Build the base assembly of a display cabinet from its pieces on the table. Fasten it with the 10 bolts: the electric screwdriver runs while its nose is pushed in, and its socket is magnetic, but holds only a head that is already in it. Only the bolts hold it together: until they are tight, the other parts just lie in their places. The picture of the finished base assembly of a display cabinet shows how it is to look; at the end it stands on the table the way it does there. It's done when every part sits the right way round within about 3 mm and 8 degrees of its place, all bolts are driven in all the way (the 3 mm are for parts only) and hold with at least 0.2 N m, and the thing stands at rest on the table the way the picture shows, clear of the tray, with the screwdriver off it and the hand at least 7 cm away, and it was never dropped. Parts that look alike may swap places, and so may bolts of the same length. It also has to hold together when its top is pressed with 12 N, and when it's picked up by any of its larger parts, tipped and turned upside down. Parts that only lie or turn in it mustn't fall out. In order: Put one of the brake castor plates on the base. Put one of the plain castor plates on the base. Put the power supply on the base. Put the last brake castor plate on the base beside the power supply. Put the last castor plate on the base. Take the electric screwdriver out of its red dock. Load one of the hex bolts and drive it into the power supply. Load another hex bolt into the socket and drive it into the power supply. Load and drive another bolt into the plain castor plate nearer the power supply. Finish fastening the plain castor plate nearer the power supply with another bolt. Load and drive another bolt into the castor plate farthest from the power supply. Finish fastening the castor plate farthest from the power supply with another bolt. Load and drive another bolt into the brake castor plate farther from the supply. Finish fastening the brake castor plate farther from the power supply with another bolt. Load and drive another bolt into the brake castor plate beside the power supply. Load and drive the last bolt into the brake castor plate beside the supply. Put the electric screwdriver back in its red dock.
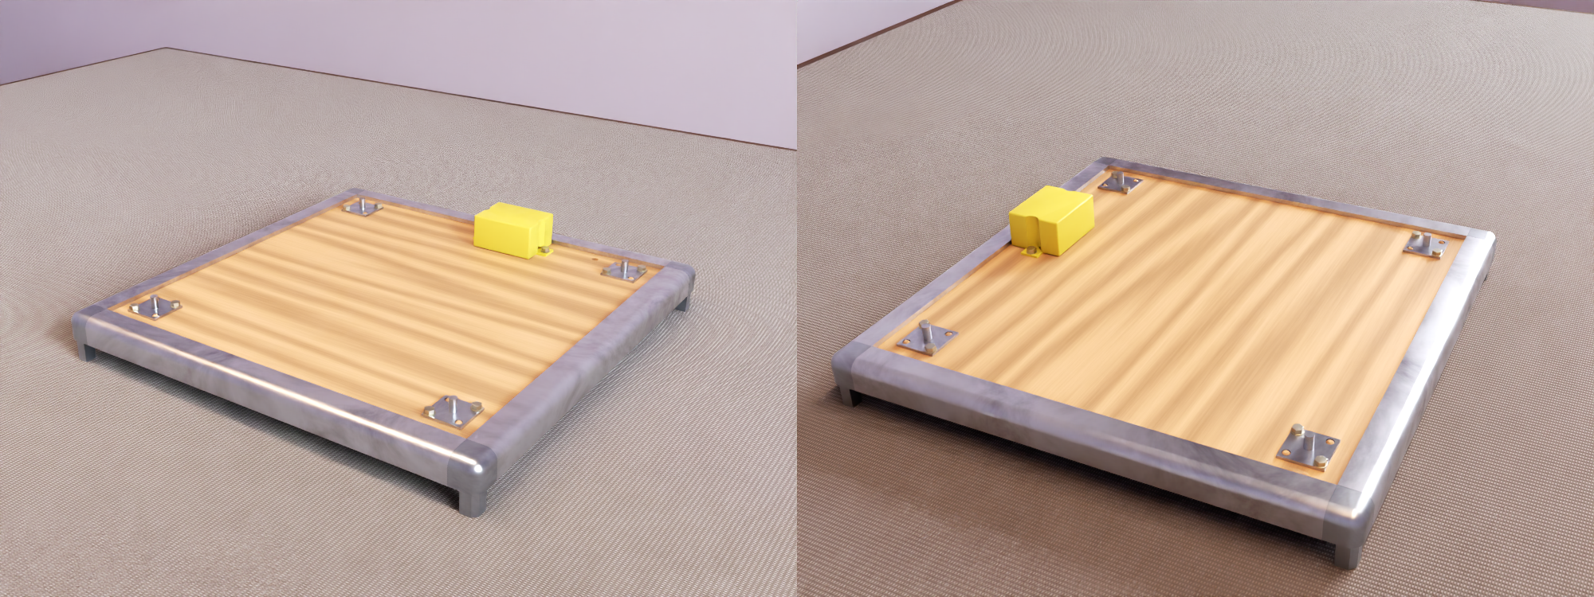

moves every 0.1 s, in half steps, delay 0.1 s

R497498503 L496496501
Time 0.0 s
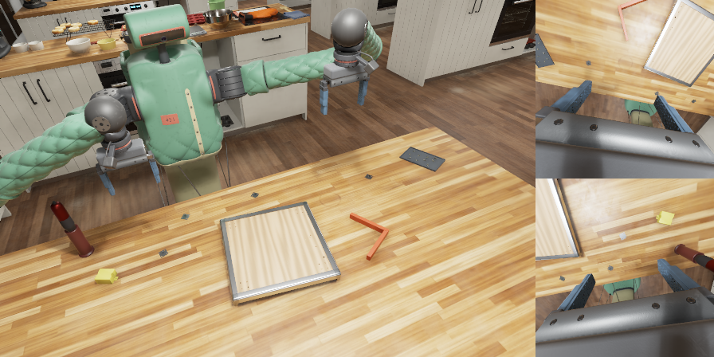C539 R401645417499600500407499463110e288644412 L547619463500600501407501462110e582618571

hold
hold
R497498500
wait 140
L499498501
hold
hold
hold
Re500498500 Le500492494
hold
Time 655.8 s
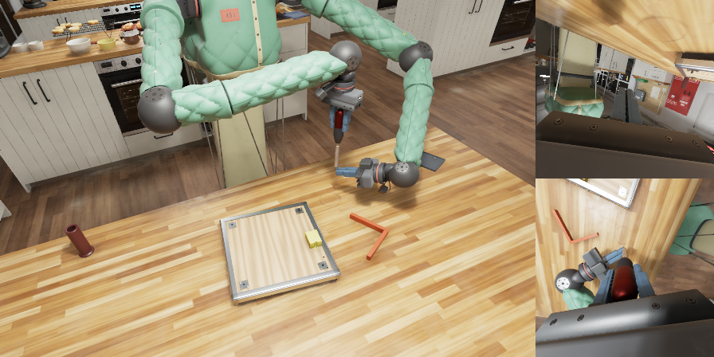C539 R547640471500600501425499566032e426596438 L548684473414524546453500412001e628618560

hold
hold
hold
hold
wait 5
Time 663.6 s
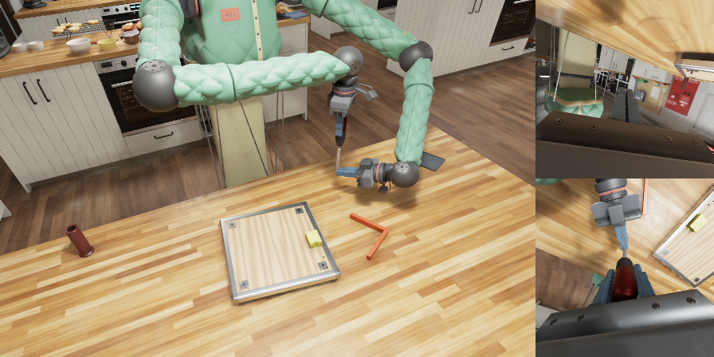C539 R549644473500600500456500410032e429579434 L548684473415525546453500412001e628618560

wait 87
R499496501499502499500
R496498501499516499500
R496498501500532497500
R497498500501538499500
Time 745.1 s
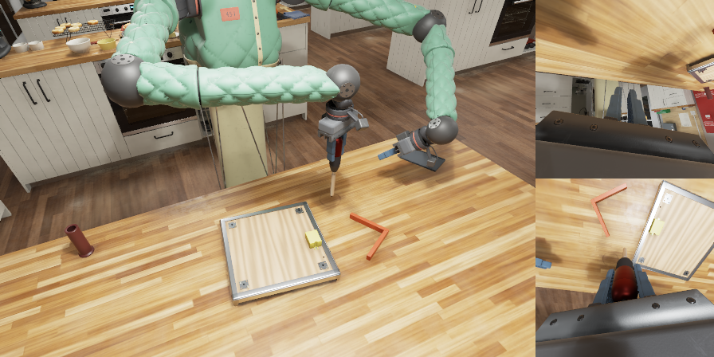C539 R538644434499600500423500436032e411574432 L593680489440573533428470437011e647595593

R467506404500538500500 L596492560454540466500
R467508404500538500500 L595490559457542467500
R468510406499536499500 L595486556461544465500
R468512406499536499500 L595484556464546462500
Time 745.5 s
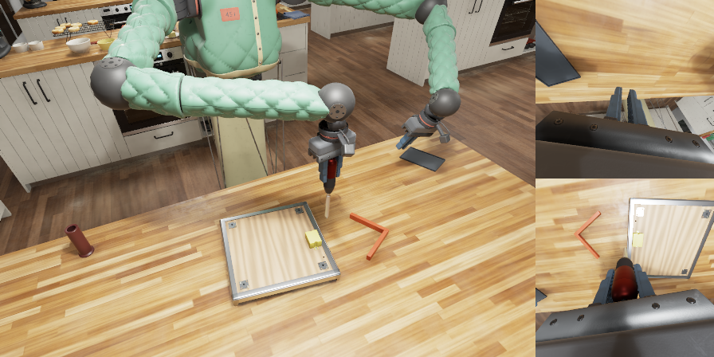C539 R532647413500600500409500459032e406576432 L614679501468593519408474472011e651583613

R471514412500530500500 L589486553470546465500
R471518412500524500500 L592488556474544467500
R479522437499512501500 L573490547482532476500
R485526461 L554492537489520483500
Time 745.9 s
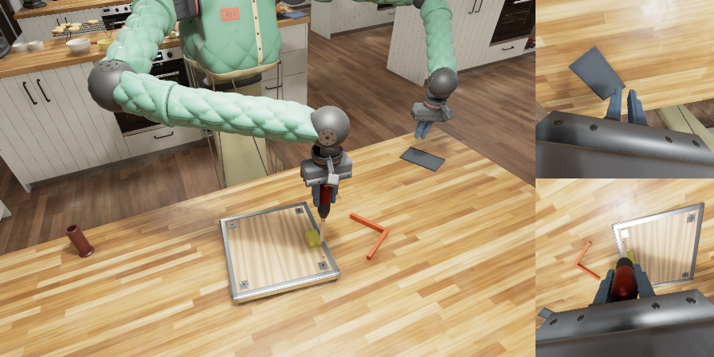C539 R526651395500600501402500478032e405578432 L634677513495600504400495506011e651575631

R493518484499500499500 L528494520496510490500
hold
hold
R497496503500500500500
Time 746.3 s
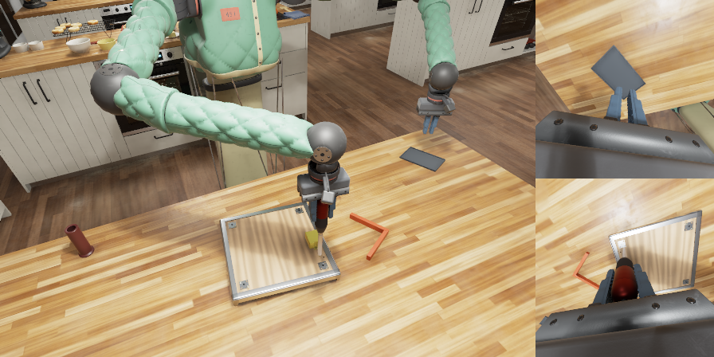C539 R525655391500600500402500479032e405579432 L639677516501600501401501513011e651573634

L499496501
hold
hold
R499494501
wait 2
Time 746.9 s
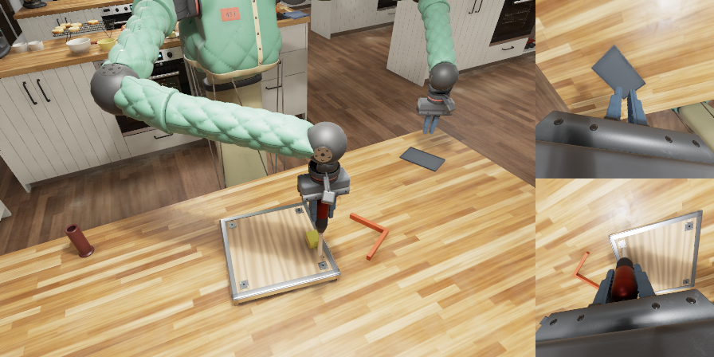C539 R525655391500600500402500479032e405579432 L639677516501600501401501513011e651573634

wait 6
R497502503
R496518501
R496534501
R497534500
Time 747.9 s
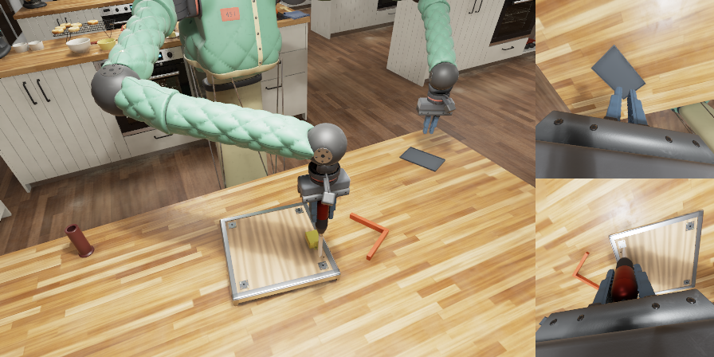C539 R525658391500600500402500479032e406581433 L639677516501600501401501513011e651573634

R499524501
R499508501
hold
hold
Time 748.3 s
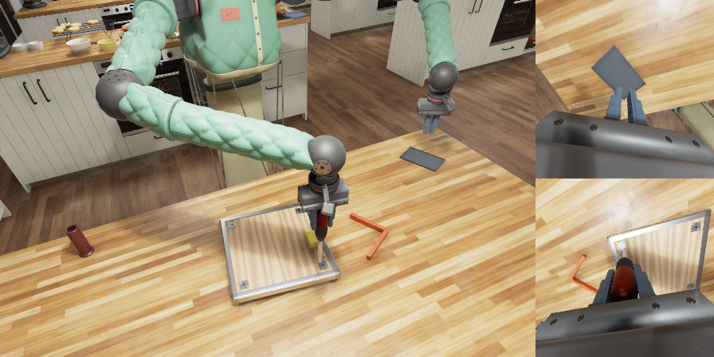C539 R525663391500600500402500479032e406583433 L639677516501600501401501513011e651573634

hold
hold
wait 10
R496498501
R496502501
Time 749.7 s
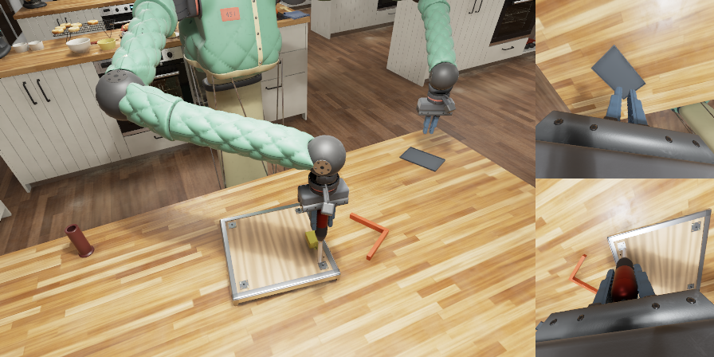C539 R525663391500600500402500479032e406583433 L639677516501600501401501513011e651573634

R496502501
R497500500
R499498501
R499498501
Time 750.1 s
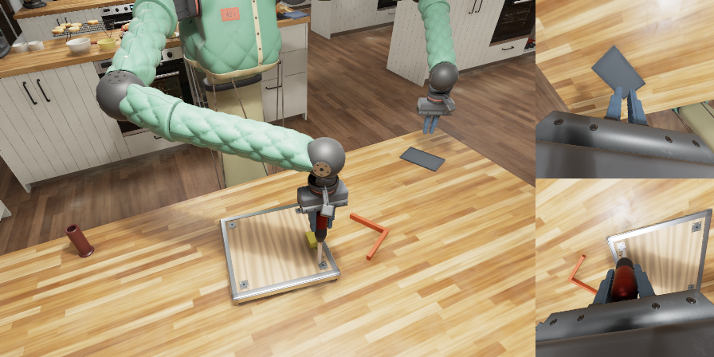C539 R525664391500600500402500479032e407584433 L639677516501600501401501513011e651573634

R500498503
R498498504
hold
R496496504
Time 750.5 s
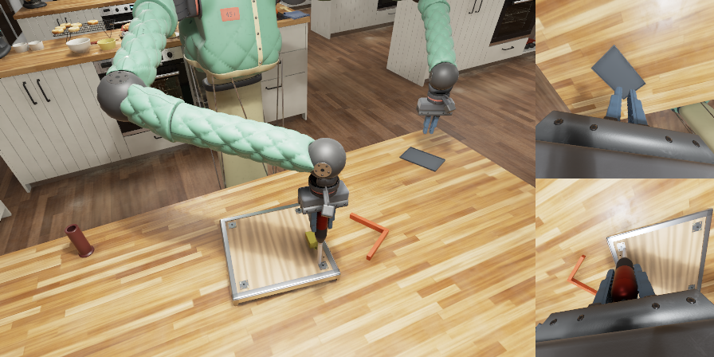C539 R525665391499600500402499479032e407584433 L639677516501600501401501513011e651573634

R494498503
hold
R494496500
hold
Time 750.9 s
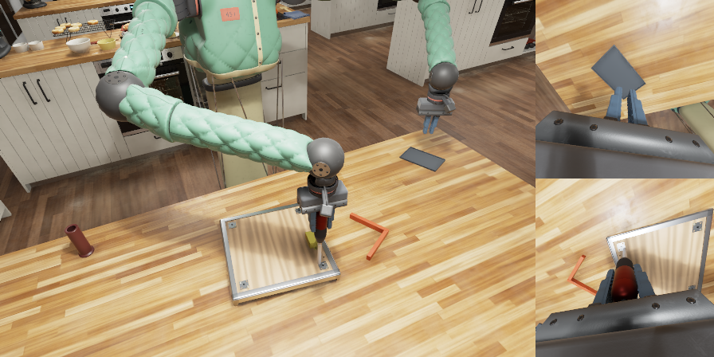C539 R525665391500600499402500479032e406584433 L639677516501600501401501513011e651573634

R496498498
hold
R499498501499502501500
hold
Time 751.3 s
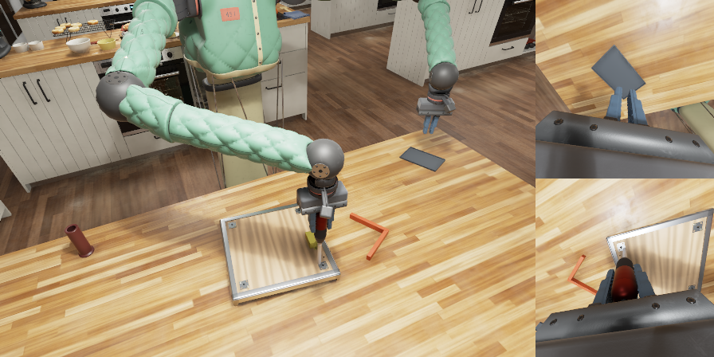C539 R525665391500600500402500479032e406584433 L639677516501600501401501513011e651573634

R499496501
hold
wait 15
R497498503
R497502503
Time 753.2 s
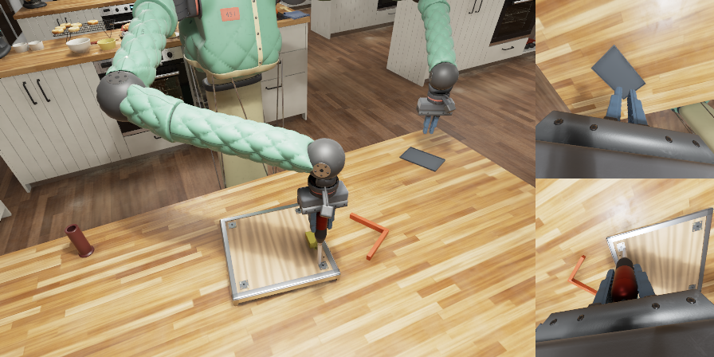C539 R525665391500600500402500480032e406584433 L639677516501600501401501513011e651573634

R497504503
R497506503
hold
hold
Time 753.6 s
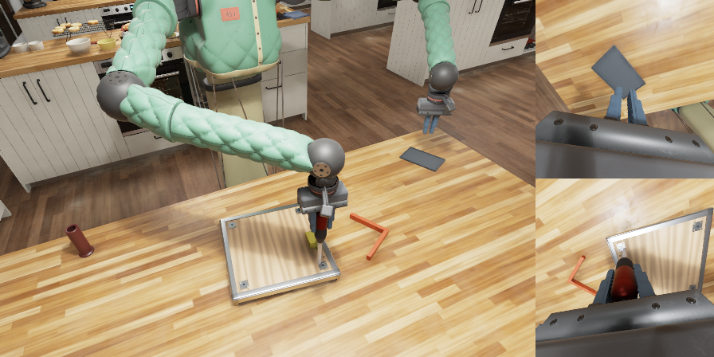C539 R525665391500600499402500480032e407584433 L639677516501600501401501513011e651573634

R496506501
hold
hold
hold
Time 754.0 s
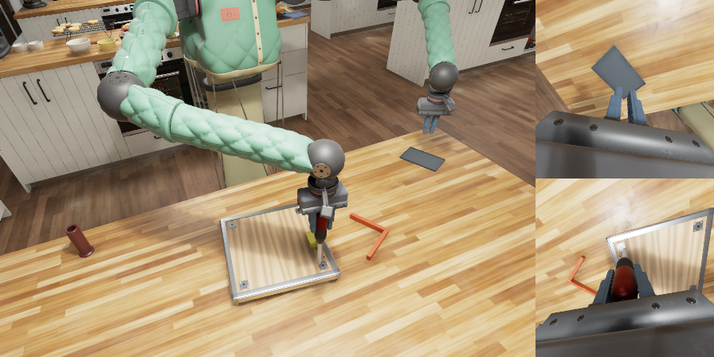C539 R525665391500600500402500480032e407584433 L639677516501600501401501513011e651573634

R497506503
hold
hold
hold
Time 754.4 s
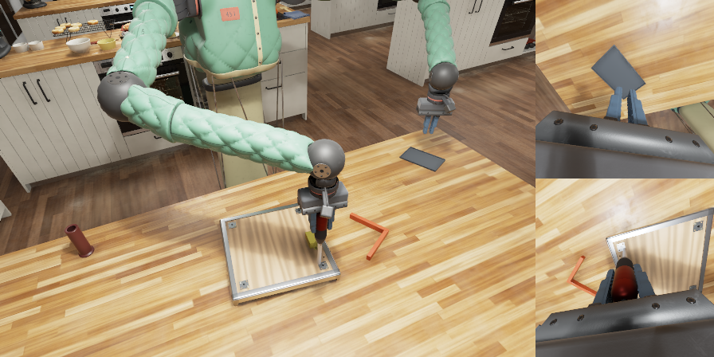C539 R525666392499600499402499480032e407584433 L639677516501600501401501513011e651573634

R496506504
R496506504
hold
R496506501
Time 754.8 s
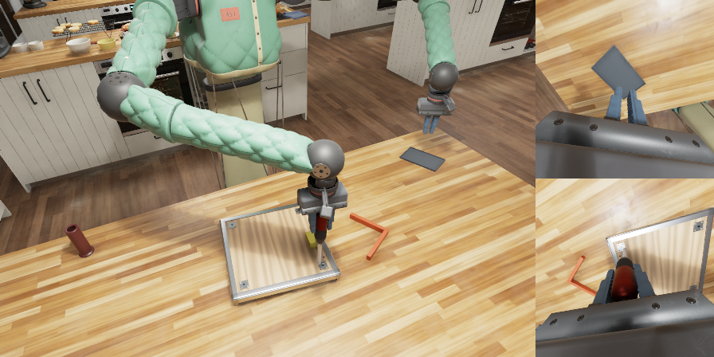C539 R525666391500600500402500480032e406585433 L639677516501600501401501513011e651573634

hold
hold
hold
R497506503
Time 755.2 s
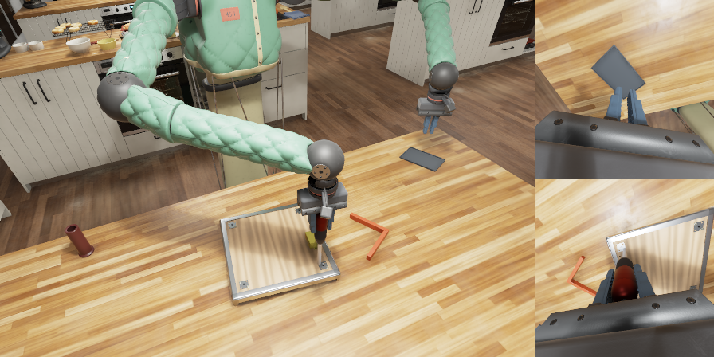C539 R525666391500600500402500480032e406585433 L639677516501600501401501513011e651573634

hold
hold
hold
hold
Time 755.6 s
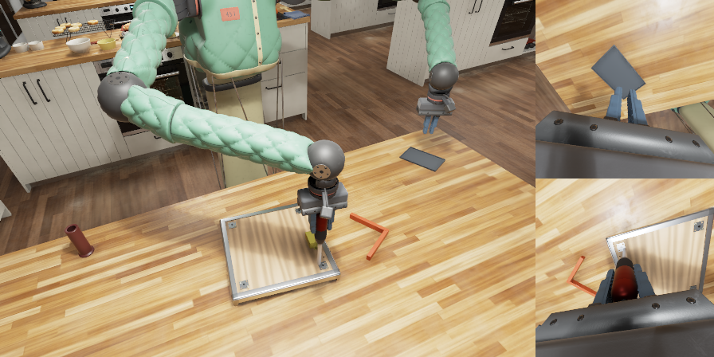C539 R525666391500600499402500480032e407585433 L639677516501600501401501513011e651573634

R496506501
hold
hold
hold
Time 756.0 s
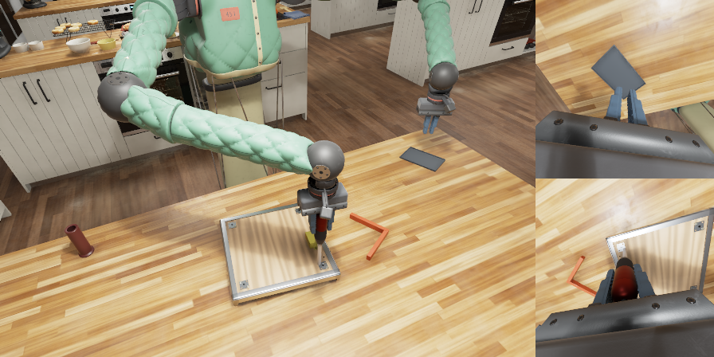C539 R525666391500600500402500480032e407585433 L639677516501600501401501513011e651573634

R497506503
hold
hold
hold
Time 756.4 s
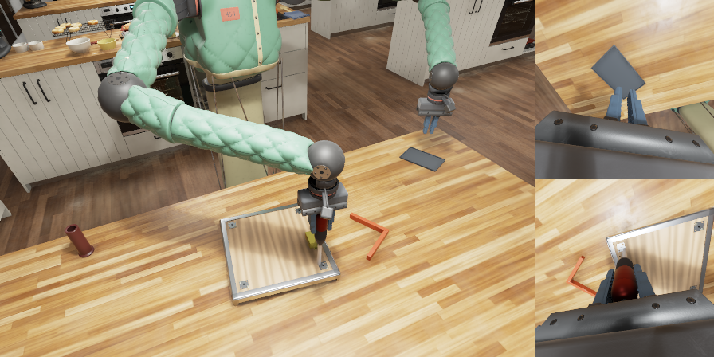C539 R525666391500600499402499480032e407585433 L639677516501600501401501513011e651573634

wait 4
R496508501
hold
hold
R496506504
hold
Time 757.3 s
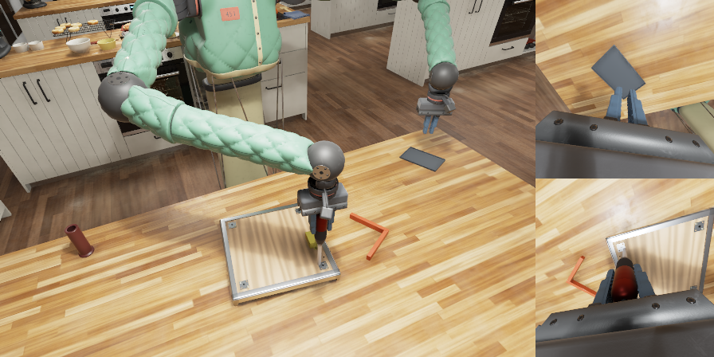C539 R525666391500600500402500480032e407585433 L639677516501600501401501513011e651574633

Re517528506
hold
hold
R496506501
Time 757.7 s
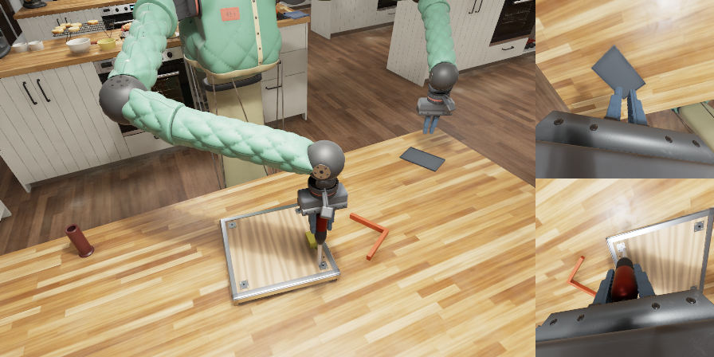C539 R525666392500600499402500480032e406587434 L639677516501600501401501513011e651574634

hold
hold
hold
hold
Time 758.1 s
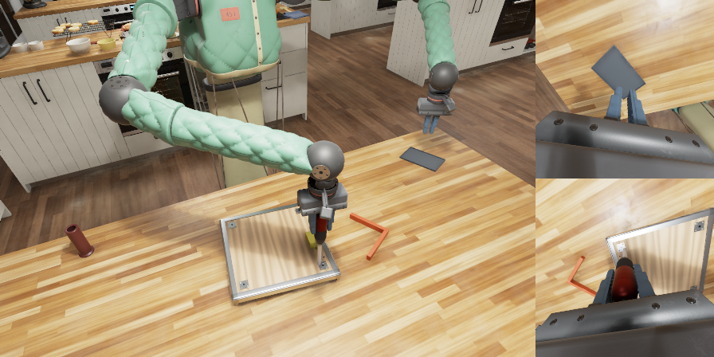C539 R525666391500600499402500480032e406587434 L639677516501600501401501513011e651574634

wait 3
R499500501
R499494501
R499488501
R496486501
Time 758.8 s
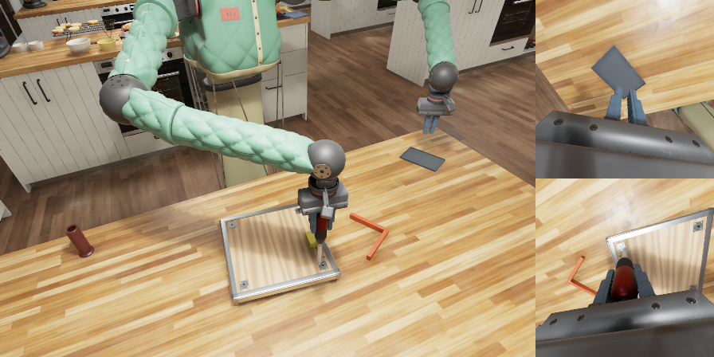C539 R525665391499600500402499480032e407587434 L639677516501600501401501513011e651574634

R496486501
hold
hold
hold
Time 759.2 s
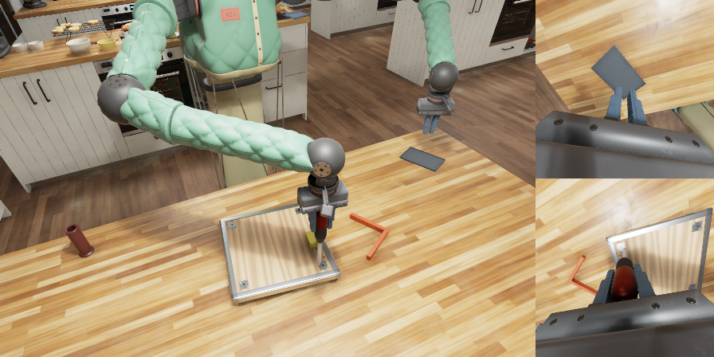C539 R525664391500600500402500480032e406586434 L639676516501600501401501513011e651573634

R499496501
hold
hold
hold
